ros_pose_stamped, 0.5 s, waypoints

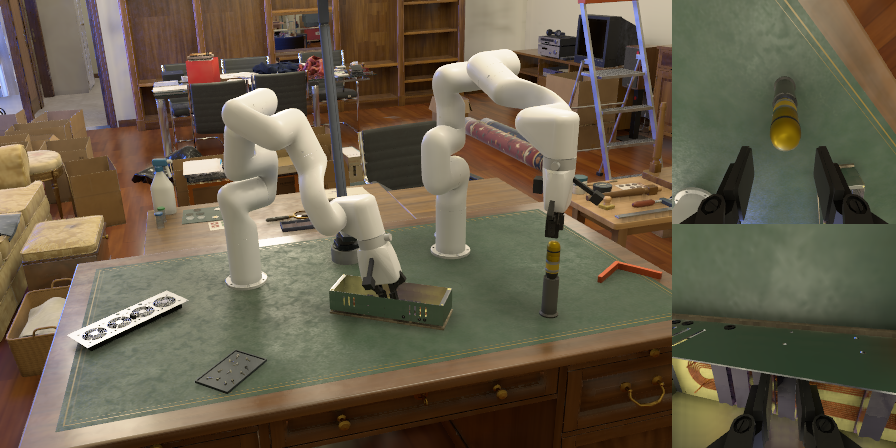R 388 15 51, 16 20 -97, -56 -79 -25, 20. L 520 410 249, 0 0 -100, 73 -68 0, 50. Camera 1867 -446 856, -91 20 -36, 24 97 -5
right_pose: {position: {x: 0.3879, y: 0.0153, z: 0.0510}, orientation: {x: -0.944, y: 0.304, z: -0.044, w: 0.120}}
right_gripper: {position: 0.0197}
left_pose: {position: {x: 0.5195, y: 0.4096, z: 0.2490}, orientation: {x: -0.917, y: -0.399, z: -0.001, w: 0.001}}
left_gripper: {position: 0.0495}

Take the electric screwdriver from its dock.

right_pose: {position: {x: 0.3862, y: 0.0134, z: 0.0851}, orientation: {x: -0.944, y: 0.304, z: -0.044, w: 0.120}}
left_pose: {position: {x: 0.5226, y: 0.4107, z: 0.2152}, orientation: {x: -0.917, y: -0.399, z: -0.001, w: 0.001}}
